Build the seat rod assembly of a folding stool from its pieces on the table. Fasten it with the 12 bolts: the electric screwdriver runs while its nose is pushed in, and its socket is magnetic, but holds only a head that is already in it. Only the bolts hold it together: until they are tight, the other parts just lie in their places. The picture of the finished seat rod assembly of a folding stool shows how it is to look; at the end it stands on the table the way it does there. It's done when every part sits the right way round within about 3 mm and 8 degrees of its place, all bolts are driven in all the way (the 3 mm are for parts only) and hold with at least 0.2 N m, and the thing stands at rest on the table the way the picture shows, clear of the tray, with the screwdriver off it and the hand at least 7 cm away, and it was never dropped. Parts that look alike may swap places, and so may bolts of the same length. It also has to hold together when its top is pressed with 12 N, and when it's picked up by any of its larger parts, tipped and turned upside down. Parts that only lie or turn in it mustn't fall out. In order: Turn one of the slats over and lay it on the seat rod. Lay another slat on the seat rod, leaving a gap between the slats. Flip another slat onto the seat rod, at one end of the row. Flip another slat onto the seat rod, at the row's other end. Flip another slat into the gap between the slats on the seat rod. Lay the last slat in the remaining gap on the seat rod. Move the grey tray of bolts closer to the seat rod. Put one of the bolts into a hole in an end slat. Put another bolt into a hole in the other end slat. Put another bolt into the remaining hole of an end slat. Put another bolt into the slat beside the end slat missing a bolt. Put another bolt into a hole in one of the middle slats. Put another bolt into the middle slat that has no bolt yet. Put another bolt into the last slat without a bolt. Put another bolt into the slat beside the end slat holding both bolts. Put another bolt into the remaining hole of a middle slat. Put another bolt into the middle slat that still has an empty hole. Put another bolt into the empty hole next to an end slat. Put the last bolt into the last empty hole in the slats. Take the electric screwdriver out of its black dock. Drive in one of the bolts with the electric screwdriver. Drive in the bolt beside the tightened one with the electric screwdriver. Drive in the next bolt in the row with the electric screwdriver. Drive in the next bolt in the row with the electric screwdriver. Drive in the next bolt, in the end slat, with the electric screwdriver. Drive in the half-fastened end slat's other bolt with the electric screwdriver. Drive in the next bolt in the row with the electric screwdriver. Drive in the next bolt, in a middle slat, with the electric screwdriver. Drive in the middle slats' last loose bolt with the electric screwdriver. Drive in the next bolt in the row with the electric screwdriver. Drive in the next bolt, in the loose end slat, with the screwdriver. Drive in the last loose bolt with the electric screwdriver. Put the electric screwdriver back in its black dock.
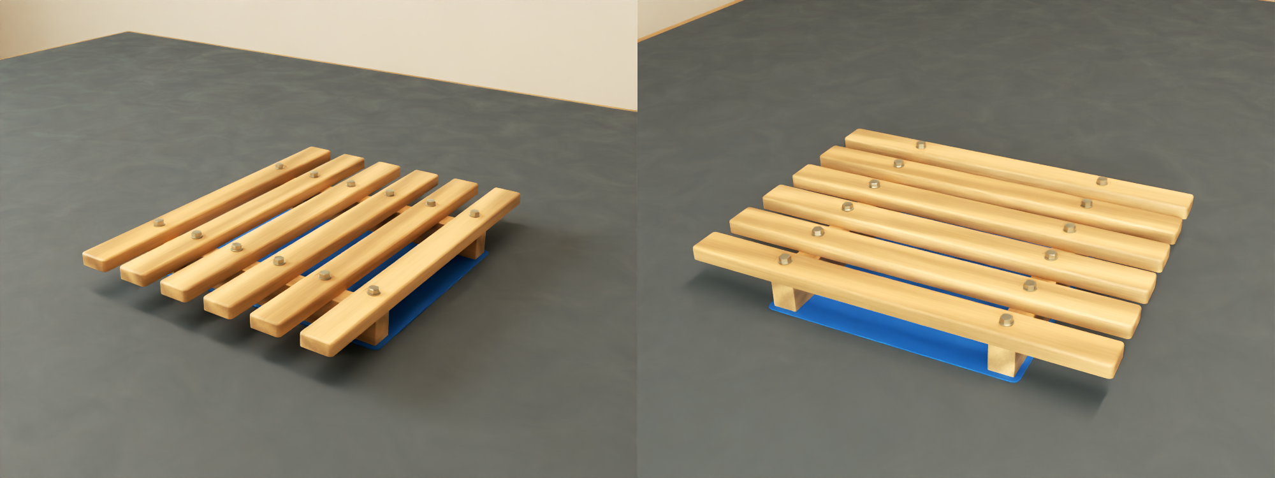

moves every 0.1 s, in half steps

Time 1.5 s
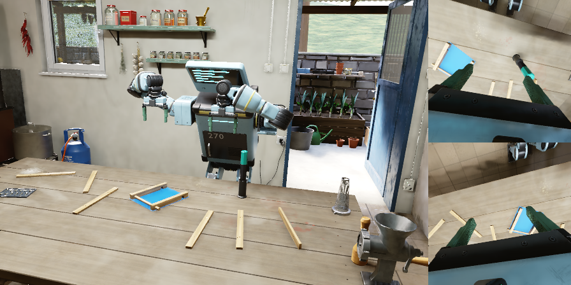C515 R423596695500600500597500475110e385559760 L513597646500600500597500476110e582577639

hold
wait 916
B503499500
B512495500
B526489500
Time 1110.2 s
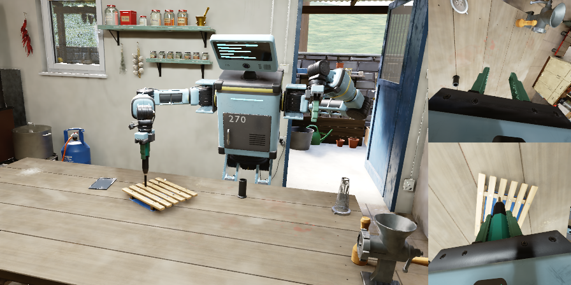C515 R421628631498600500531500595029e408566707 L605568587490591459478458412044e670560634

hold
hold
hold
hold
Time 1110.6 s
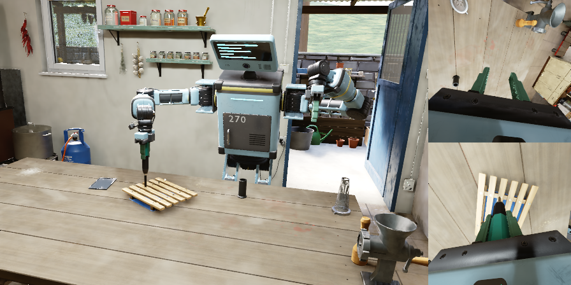C515 R421628631498600500531501595029e408566707 L605568587490591459478458412044e670560634

hold
R502512498
R496506499
R494498503
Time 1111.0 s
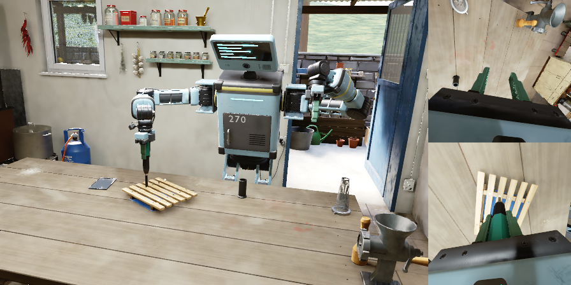C515 R421628631500600499531501595029e408566707 L605568587490591459478458412044e670560634

R499488504
R506478499
R507470495
R508472497
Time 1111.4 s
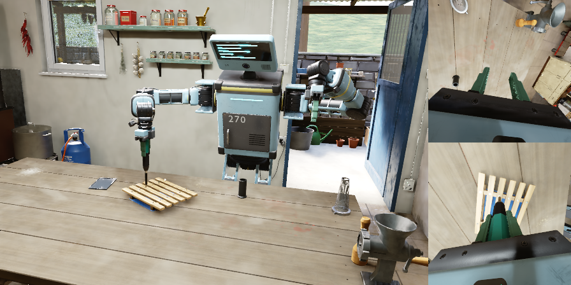C515 R422624631500600500531500595029e408565707 L605568587490591459478458412044e670560634

R508482499
R508490499
R508496497
R504502497
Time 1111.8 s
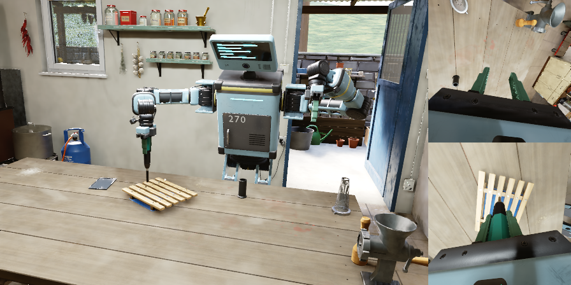C515 R423621631500600500531500595029e408565706 L605568587490591459478458412044e670560634

R502506500
hold
hold
hold
hold
hold
hold
hold
hold
hold
hold
hold
hold
R500498500
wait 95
R500500500
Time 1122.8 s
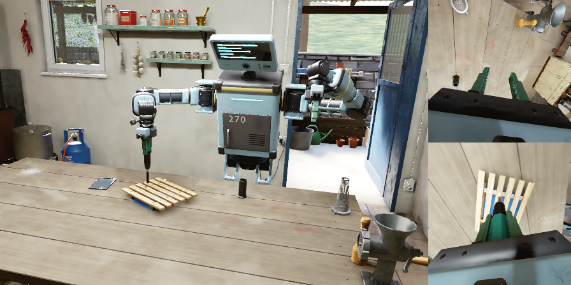C515 R423622630500600500531500595029e408565706 L605568587490591459478458412044e670560634

R498502500
R494508501
R488514504
R489516506
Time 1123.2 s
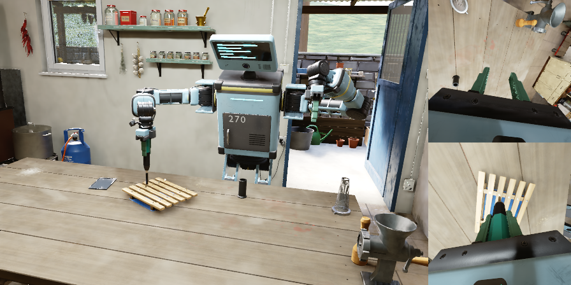C515 R422624631500600500531500595029e408565706 L605568587490591459478458412044e670560634

R492512503
R496508503
R498504502
R500502500
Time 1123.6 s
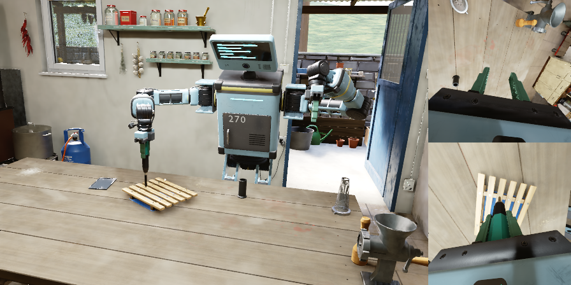C515 R421627631500600500531500595029e408566707 L605568587490591459478458412044e670560634

hold
R502502500
hold
R500504500
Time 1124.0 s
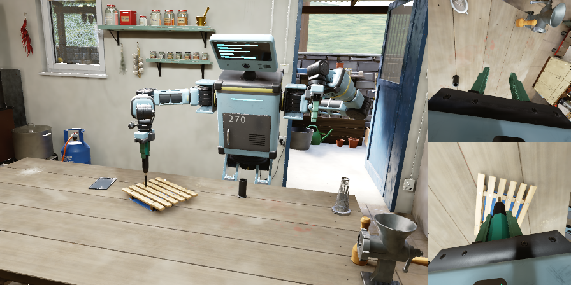C515 R421627631499600500531500595029e408566707 L605568587490591459478458412044e670560634

hold
hold
hold
hold
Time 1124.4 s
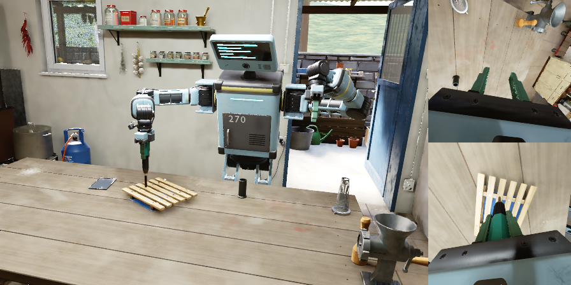C515 R421628631500600500531500595029e408566707 L605568587490591459478458412044e670560634

hold
hold
hold
hold
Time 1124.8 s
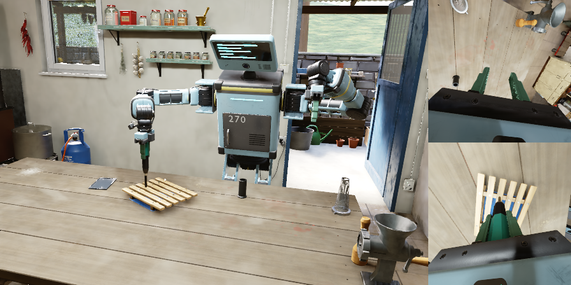C515 R421628631500600500531500595029e408566707 L605568587490591459478458412044e670560634

hold
hold
hold
hold
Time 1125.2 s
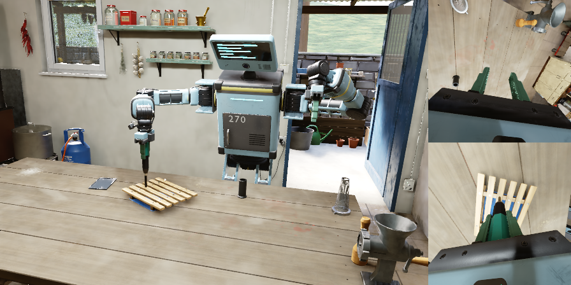C515 R421628631500600500531500595029e408566707 L605568587490591459478458412044e670560634

hold
hold
hold
hold
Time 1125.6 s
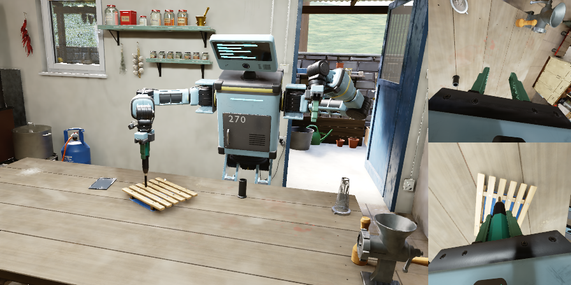C515 R421628631500600500531500595029e408566707 L605568587490591459478458412044e670560634

hold
hold
hold
hold
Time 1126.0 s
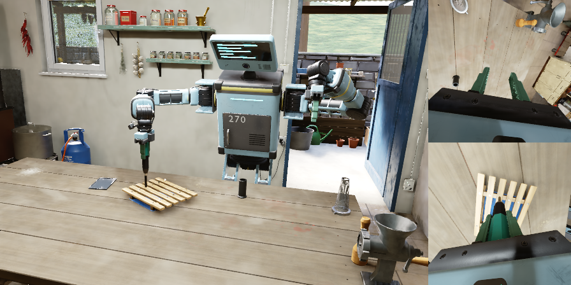C515 R421628631500600500531500595029e408566707 L605568587490591459478458412044e670560634

hold
hold
hold
hold
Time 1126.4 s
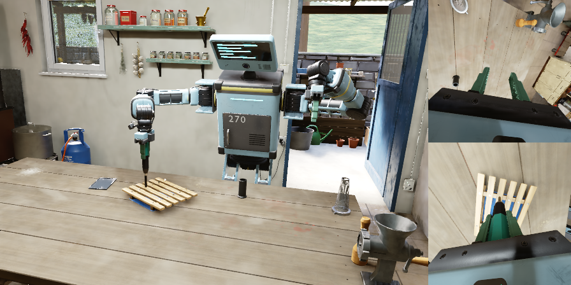C515 R421628631500600500531500595029e408566707 L605568587490591459478458412044e670560634

hold
hold
hold
hold
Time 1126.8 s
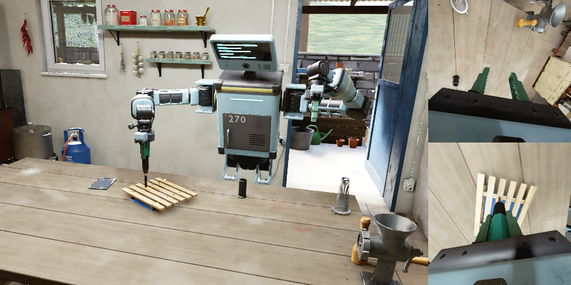C515 R421628631500600500531500595029e408566707 L605568587490591459478458412044e670560634

hold
hold
hold
hold
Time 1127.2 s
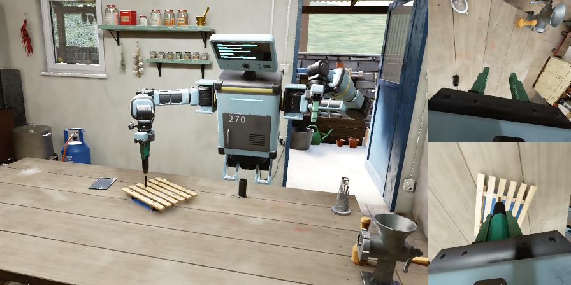C515 R421628631500600500531500595029e408566707 L605568587490591459478458412044e670560634

hold
hold
hold
hold
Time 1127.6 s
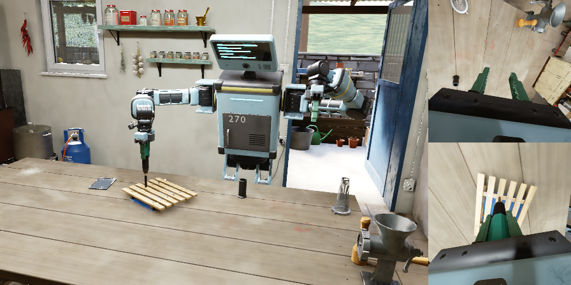C515 R421628631500600500531500595029e408566707 L605568587490591459478458412044e670560634

hold
hold
hold
hold
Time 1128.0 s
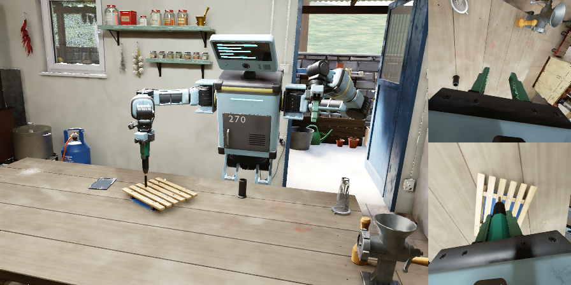C515 R421628631500600500531500595029e408566707 L605568587490591459478458412044e670560634

hold
hold
hold
hold
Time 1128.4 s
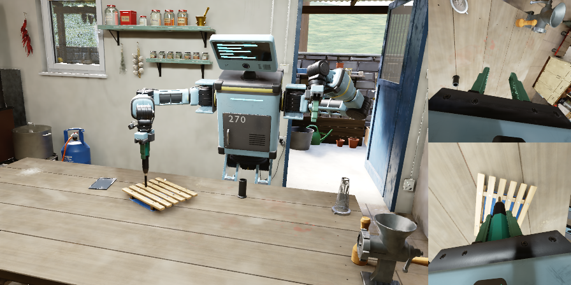C515 R421628631500600500531500595029e408566707 L605568587490591459478458412044e670560634

hold
hold
hold
hold
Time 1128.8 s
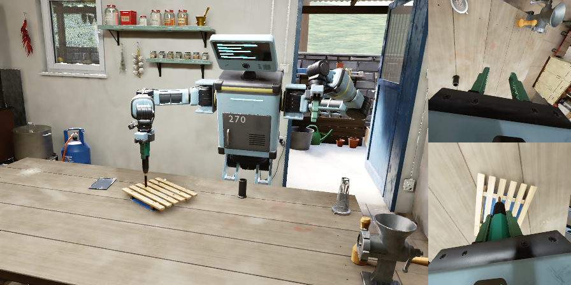C515 R421628631500600500531500595029e408566707 L605568587490591459478458412044e670560634

hold
hold
hold
hold
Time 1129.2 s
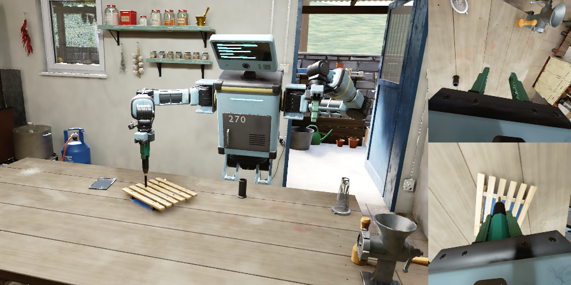C515 R421628631500600500531500595029e408566707 L605568587490591459478458412044e670560634

hold
hold
hold
hold
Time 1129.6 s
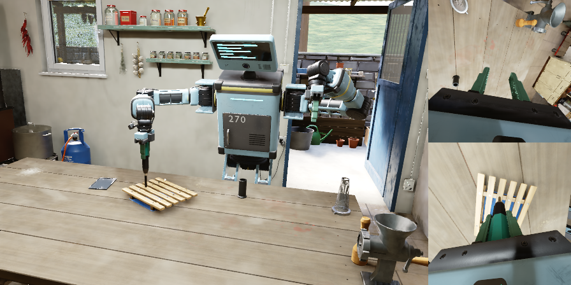C515 R421628631500600500531500595029e408566707 L605568587490591459478458412044e670560634

R500500500
hold
R500502500
R500504500
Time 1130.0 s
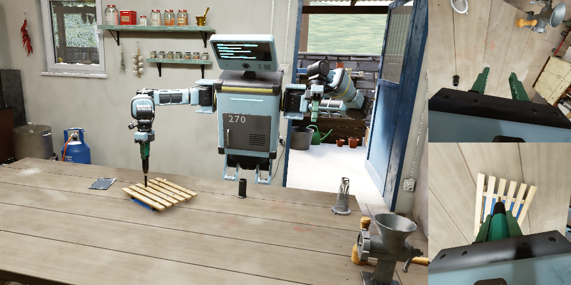C515 R421628631500600500531500595029e408566707 L605568587490591459478458412044e670560634

R498508500
R498510500
R500510500
hold
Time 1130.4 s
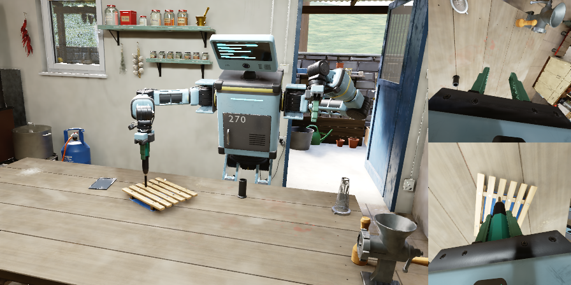C515 R421628631500600500531500595029e408567707 L605568587490591459478458412044e670560634

R500508500
hold
hold
hold
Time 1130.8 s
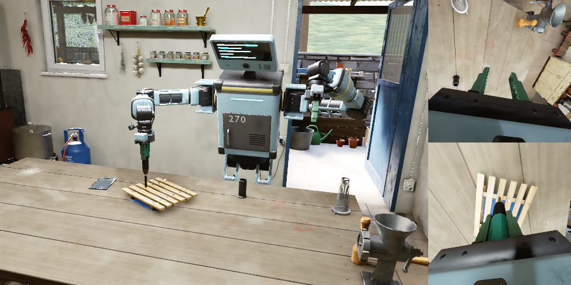C515 R421629631500600500531500595029e408567707 L605568587490591459478458412044e670560634

R498508500
hold
hold
hold
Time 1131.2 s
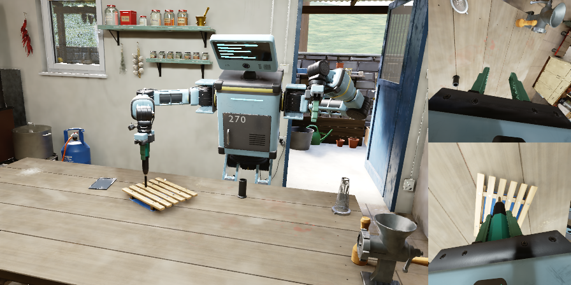C515 R421629631500600500531500595029e408567707 L605568587490591459478458412044e670560634

R500508500
hold
hold
R498508500
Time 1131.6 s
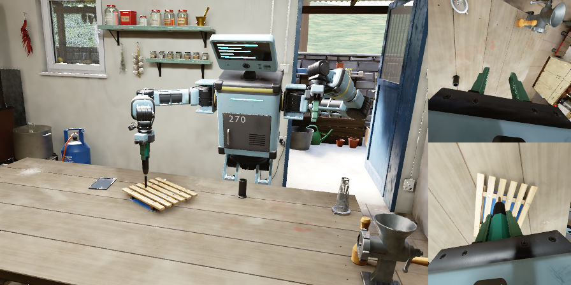C515 R421629631500600500531500595029e408567707 L605568587490591459478458412044e670560634

hold
hold
hold
hold
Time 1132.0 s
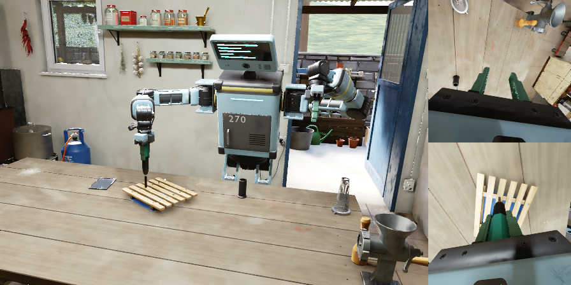C515 R421629631500600500531500595029e408567707 L605568587490591459478458412044e670560634

hold
hold
R500506498
hold
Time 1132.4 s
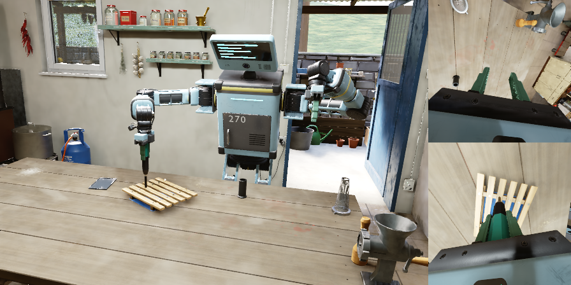C515 R421629631500600500531500595029e408567707 L605568587490591459478458412044e670560634

hold
hold
hold
hold
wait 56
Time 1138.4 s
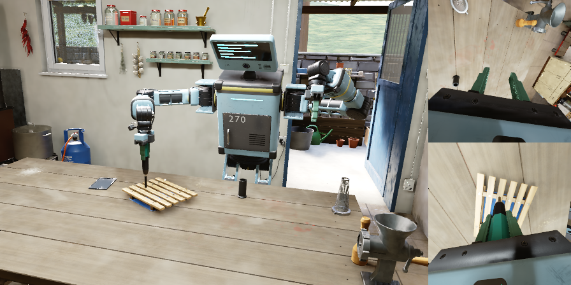C515 R421629631500600501531500595029e408567707 L605568587490591459478458412044e670560634

hold
hold
hold
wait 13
R500500500
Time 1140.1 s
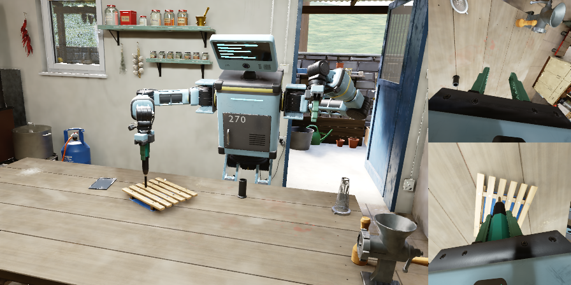C515 R421629631500600501531500595029e408567707 L605568587490591459478458412044e670560634

R500494500
R498484502e498488502
R501472504
R510466511
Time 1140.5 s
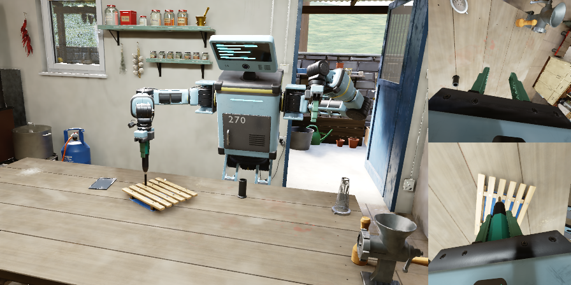C515 R421625632500600500531500595029e407565708 L605568587490591459478458412044e670561633

R521476519
R528488528
R531498532
R522506523
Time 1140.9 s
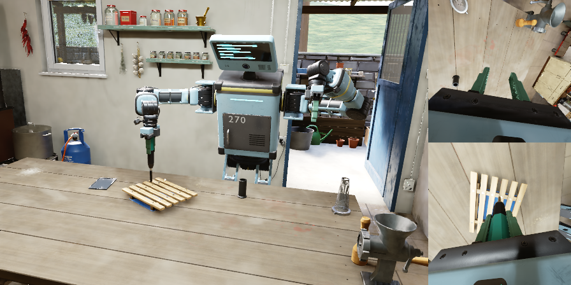C515 R427623638500600500531500595029e407565712 L605568587490591459478458412044e670560634

R510510511
R505510503
R502508502
R500506500
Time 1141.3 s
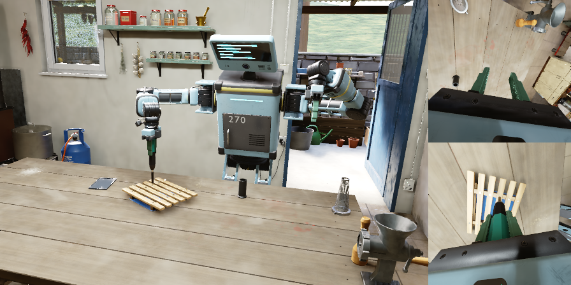C515 R428626639500600500531500595029e407565713 L605568587490591459478458412044e670560634

R500504500
R502504500
R502504500
R500506500
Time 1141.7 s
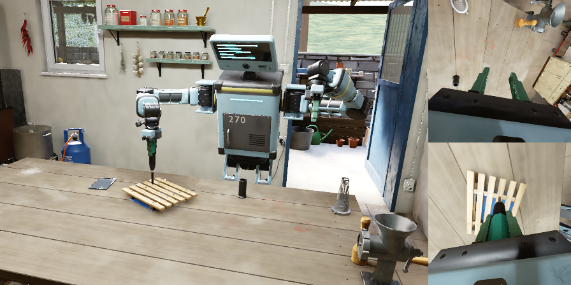C515 R428626639499600500531500595029e407565712 L605568587490591459478458412044e670560634

hold
hold
R500506500
hold
hold
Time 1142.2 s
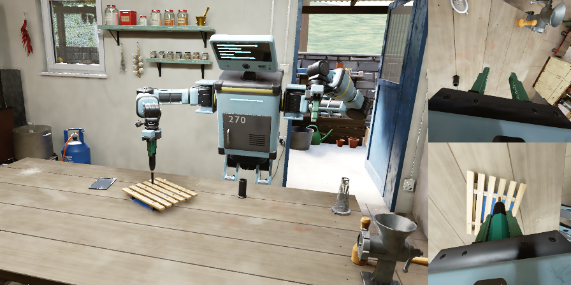C515 R428626639499600500531500595029e407566712 L605568587490591459478458412044e670560634

hold
hold
hold
hold
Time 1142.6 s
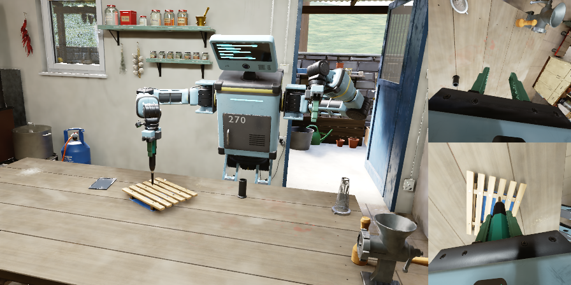C515 R428627639499600500531500595029e407566712 L605568587490591459478458412044e670560634

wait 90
R500502500
R500504500
R500506500
R500508500
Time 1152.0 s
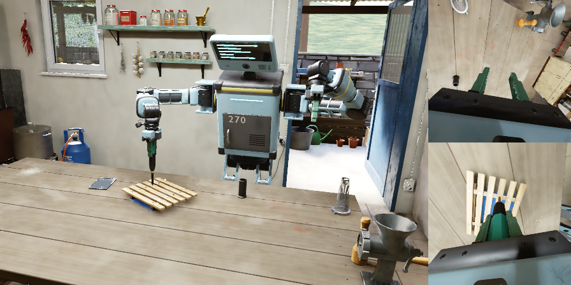C515 R428627639499600500531500595029e407566713 L605568587490591459478458412044e670560634

R500510500
R500510500
hold
R498508500
